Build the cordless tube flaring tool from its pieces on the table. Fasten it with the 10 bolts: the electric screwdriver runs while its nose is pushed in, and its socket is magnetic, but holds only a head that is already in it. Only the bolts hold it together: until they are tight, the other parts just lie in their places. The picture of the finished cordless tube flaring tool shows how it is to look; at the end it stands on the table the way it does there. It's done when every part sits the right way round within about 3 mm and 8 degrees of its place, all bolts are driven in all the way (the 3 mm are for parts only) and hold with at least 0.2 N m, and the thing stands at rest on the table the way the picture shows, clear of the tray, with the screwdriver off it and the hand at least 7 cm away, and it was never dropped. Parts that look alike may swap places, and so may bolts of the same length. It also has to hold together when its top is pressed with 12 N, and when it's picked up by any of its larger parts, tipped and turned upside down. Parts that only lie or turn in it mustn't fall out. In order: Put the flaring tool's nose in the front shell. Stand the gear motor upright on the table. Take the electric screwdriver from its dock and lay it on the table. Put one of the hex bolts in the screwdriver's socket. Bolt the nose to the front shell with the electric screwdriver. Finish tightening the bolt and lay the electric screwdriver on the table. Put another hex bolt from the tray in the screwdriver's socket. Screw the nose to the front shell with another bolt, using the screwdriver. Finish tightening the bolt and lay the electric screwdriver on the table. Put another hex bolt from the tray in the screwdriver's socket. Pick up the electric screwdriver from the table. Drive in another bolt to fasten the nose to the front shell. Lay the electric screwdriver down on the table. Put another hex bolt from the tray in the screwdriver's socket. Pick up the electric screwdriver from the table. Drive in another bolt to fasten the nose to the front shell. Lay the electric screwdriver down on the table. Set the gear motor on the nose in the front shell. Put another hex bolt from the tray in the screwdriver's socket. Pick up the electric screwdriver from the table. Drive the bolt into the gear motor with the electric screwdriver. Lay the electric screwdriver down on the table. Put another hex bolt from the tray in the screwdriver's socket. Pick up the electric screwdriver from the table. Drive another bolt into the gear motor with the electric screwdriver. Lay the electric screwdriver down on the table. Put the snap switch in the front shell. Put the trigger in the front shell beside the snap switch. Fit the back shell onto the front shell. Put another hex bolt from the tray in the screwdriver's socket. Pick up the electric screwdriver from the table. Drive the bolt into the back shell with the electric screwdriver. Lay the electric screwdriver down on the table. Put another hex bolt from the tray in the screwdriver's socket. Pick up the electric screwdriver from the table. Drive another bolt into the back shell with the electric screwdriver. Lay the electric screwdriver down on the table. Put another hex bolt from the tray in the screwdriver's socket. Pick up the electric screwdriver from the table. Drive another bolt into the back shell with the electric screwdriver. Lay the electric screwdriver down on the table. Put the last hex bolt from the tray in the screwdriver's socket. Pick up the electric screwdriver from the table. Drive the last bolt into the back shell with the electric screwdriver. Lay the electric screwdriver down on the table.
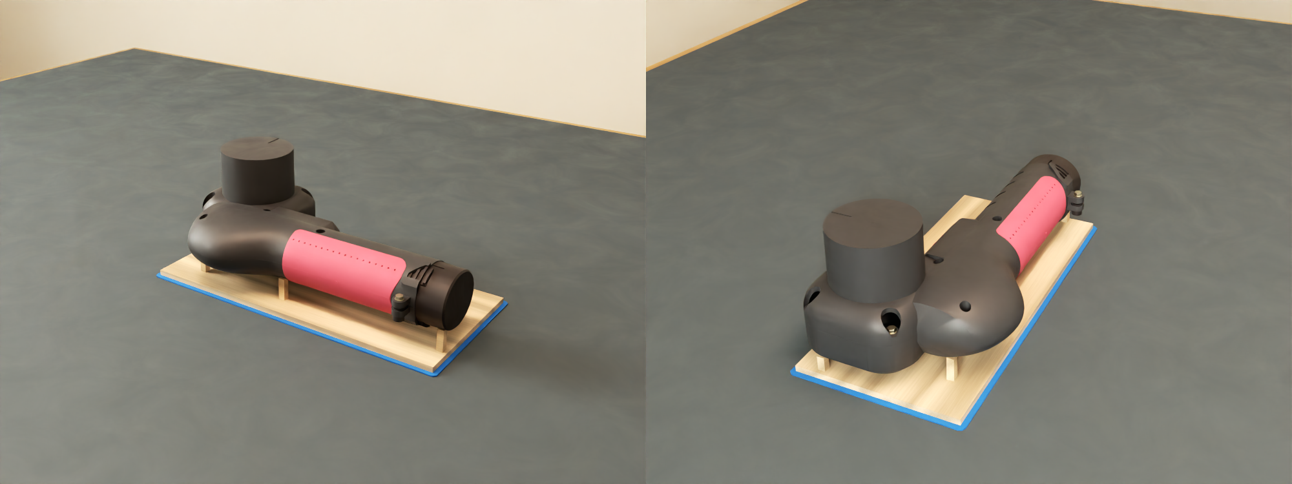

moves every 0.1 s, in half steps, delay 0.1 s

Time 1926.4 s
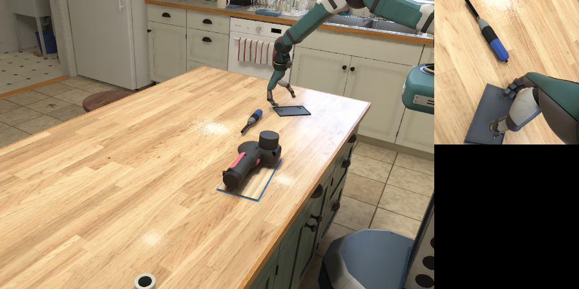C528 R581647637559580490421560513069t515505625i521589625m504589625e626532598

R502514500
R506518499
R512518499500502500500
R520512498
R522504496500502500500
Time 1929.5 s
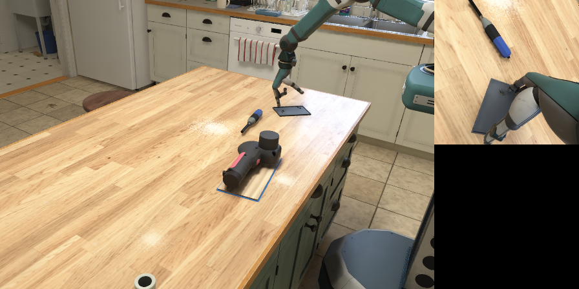C528 R586645636559580489422560515071t515488623i515603625m506544575e628526598

R509496507505510507500t500517500i500487501
R515492511509520511500t500515498i500489500
R519494514514530519500t500510493i500495498
R517494514520538526500t500511486i500493489
R515494511519542532500t500510485i500489482
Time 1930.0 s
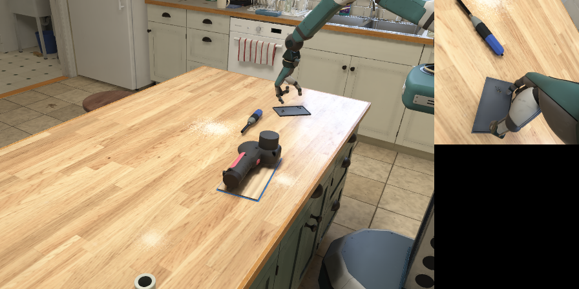C528 R588644638551585487420552529046t516506622i515590625m506543575e631521598

R515494513519542534500t501512489i501490484
R517494514519540534500t501512494i501491491
R517494514517538536500t501510498i501490498
R519496514515538535500t501511500i501488500
R517496514515536535500t501507500i501490500
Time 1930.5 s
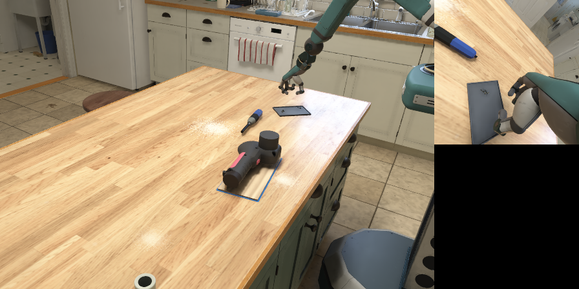C528 R591643642515598490428518567017t517525606i517571608m506543575e639510598

R515498511511530533500i501495500
R513500511510522525500
R511502511507514517500t500498499i501494498m500500499
R511504511503510508500t500506496i502487494m500500497
R507504509t501513493i503483491
